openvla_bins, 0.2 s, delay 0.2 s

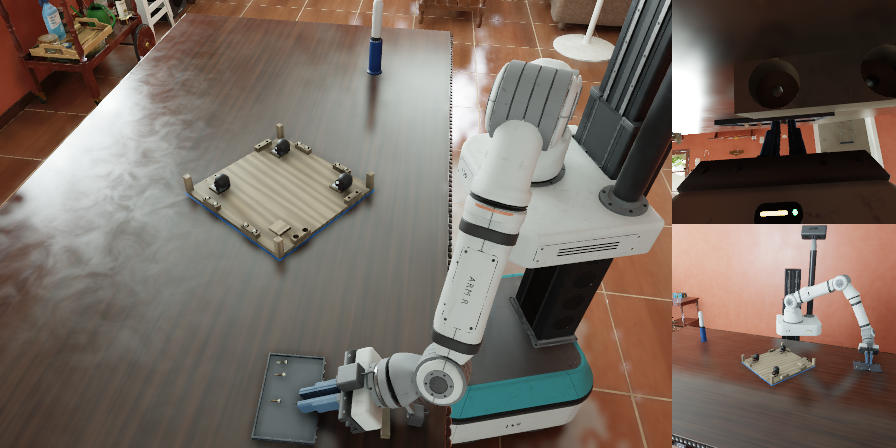R -44 273 819, -86 31 41, -10 68 -73, 10. Base. Camera 776, 0 -73 -68

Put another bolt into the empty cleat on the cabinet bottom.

128 128 128 128 128 128 9 128 128 128
